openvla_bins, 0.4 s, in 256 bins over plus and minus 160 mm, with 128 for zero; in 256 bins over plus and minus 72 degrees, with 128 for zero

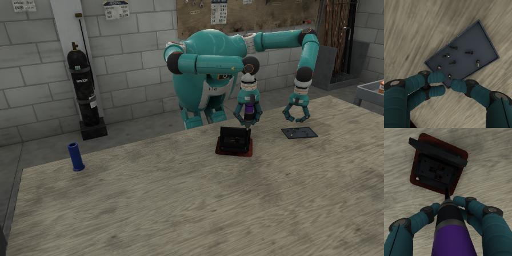R 231 -28 1102, 6 87 49, 98 -15 15, 21, tips 0 -20 145, 12 17 145, -12 20 145. L 502 -32 1292, -2 89 45, 81 28 -52, 7, tips 0 13 129, 12 -12 131, -12 -11 130. Base. Camera 664, -3 -88 -47

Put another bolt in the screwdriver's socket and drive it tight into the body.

128 128 128 128 128 128 13 128 128 128 128 128 128 128 128 128 130 138 134 130 123 121 15 128 128 128 128 128 128 128 128 128 128 128 128
